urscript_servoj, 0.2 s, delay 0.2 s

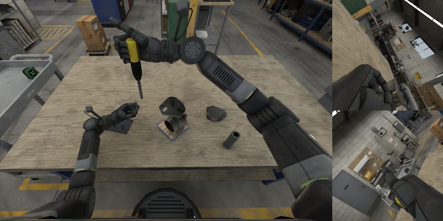R joints 68 18 -55 95 107 -34 57, 430 150 1231, -54 84 -1, 84 54 -2, 0, tips 65 95 80, 22 47 76, 5 47 76, -12 46 76, -30 50 77. L joints 15 10 7 75 104 -74 9, 473 129 917, -20 -96 19, -97 22 8, 0, tips 18 -40 105, 19 -54 107, 6 -45 63, -11 -43 56, -22 -42 51. Torso joints 324. Base. Head 0 50. Camera 80 1 1410, 63 0 -78, 0 -100 0
servoj([1.1828, 0.3196, -0.9599, 1.6617, 1.8685, -0.5993, 0.9875]) # right
rq_move(255) # right
set_thumb([0.065, 0.095, 0.080]) # right
set_index([0.022, 0.047, 0.076]) # right
set_middle([0.005, 0.047, 0.076]) # right
set_ring([-0.012, 0.046, 0.076]) # right
set_little([-0.030, 0.050, 0.077]) # right
servoj([0.2548, 0.1768, 0.1258, 1.3146, 1.8111, -1.2989, 0.1532]) # left
rq_move(255) # left
set_thumb([0.018, -0.040, 0.105]) # left
set_index([0.019, -0.054, 0.107]) # left
set_middle([0.006, -0.045, 0.063]) # left
set_ring([-0.011, -0.043, 0.056]) # left
set_little([-0.022, -0.042, 0.051]) # left
set_torso([0.324])
set_base([0.000, 0.000, 0.0000])
set_head([-0.0001, 0.8712])

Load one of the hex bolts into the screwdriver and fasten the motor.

servoj([1.2168, 0.2274, -0.9545, 1.5532, 1.9067, -0.6546, 0.9325]) # right
set_thumb([0.064, 0.096, 0.080]) # right
set_index([0.022, 0.047, 0.072]) # right
set_middle([0.005, 0.047, 0.072]) # right
set_ring([-0.012, 0.046, 0.074]) # right
set_little([-0.029, 0.049, 0.076]) # right
servoj([0.1590, 0.1456, 0.0879, 1.3957, 1.9450, -1.1266, 0.0311]) # left
set_thumb([0.019, -0.044, 0.103]) # left
set_index([0.020, -0.050, 0.106]) # left
set_middle([0.006, -0.044, 0.063]) # left
set_ring([-0.011, -0.043, 0.055]) # left
set_little([-0.021, -0.041, 0.051]) # left
set_base([0.000, 0.000, 0.0002])
